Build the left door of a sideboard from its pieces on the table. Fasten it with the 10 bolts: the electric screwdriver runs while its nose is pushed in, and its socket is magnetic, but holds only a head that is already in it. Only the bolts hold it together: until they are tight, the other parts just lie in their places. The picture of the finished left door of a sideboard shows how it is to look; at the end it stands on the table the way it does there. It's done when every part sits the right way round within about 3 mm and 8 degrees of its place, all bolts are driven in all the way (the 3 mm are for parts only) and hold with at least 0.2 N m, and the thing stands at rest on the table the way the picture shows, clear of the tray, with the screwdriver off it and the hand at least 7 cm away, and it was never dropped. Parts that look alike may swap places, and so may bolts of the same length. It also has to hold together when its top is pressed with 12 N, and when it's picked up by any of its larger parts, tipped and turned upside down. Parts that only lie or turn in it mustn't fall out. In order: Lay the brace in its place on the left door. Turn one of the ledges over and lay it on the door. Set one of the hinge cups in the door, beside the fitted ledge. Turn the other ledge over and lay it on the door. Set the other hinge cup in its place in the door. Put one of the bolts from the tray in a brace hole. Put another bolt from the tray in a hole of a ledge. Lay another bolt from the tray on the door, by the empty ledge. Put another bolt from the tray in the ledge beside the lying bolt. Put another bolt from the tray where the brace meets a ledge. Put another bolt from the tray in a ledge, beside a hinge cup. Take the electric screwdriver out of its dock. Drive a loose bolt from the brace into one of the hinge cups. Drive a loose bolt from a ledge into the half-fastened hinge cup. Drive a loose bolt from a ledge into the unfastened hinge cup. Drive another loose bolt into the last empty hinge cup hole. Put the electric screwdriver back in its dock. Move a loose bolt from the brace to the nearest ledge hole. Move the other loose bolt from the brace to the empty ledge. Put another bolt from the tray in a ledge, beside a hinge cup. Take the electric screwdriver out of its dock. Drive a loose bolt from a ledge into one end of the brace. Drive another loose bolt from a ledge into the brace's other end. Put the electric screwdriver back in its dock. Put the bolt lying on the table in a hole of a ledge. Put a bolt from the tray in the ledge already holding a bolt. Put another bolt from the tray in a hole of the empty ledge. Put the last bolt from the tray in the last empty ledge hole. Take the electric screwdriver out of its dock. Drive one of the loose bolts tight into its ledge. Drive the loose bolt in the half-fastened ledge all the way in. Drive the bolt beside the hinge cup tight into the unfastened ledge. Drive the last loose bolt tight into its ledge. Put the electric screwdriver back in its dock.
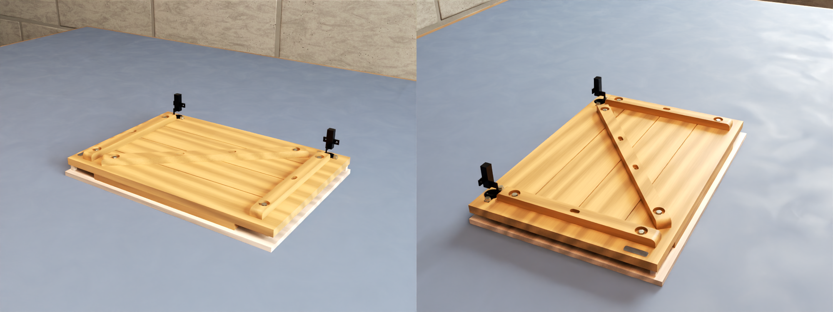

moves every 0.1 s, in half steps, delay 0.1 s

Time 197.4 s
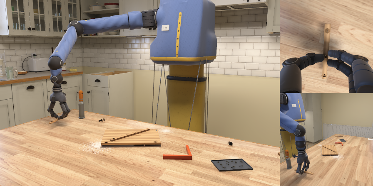C511 R370615648500600500595500469008t500483659i515513660m485513661e384466737

R580494445499490498500
R580492441499492498500
R581492443500492500500e515508439
R579490443500492500500
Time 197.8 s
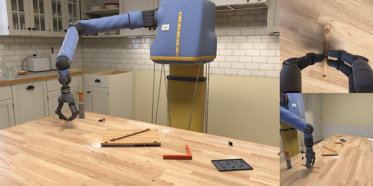C511 R385614637500600500597500475008t500483659i515513660m485513661e386467726

R582490444500492500500
R582492444500492500500
R580492445500492500500e524508435
R580494445500492500500
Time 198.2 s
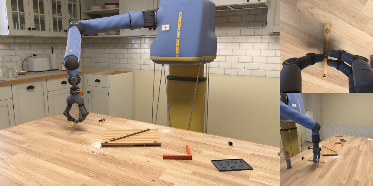C511 R402613624500600500598500481008t500483659i515513660m485513661e390468713

R577492444500492500500
R576492447500492500500
R576490445500490500500e531506436
R576492447500490500500
